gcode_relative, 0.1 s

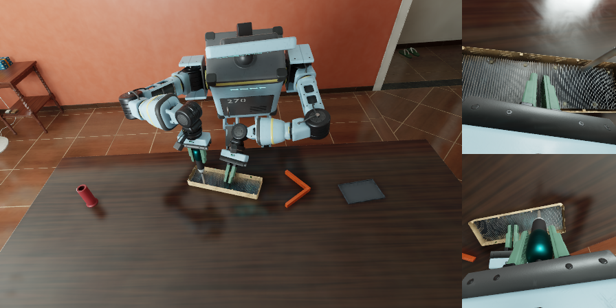R 515 -204 171, 2 0 -100, -27 -96 0, 34. L 509 -101 29, 65 -31 -70, -44 -90 0, 9. Base. Camera 1240 -22 887, -72 -5 -69, 0 100 -8

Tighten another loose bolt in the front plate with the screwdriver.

T1 G91 G1 X0.1 Y-0.4 Z-1.2 A0.0 B0.0 C0.0 S19.7
T2 G91 G1 X0.0 Y0.0 Z0.0 A0.0 B0.0 C0.0 S9.7
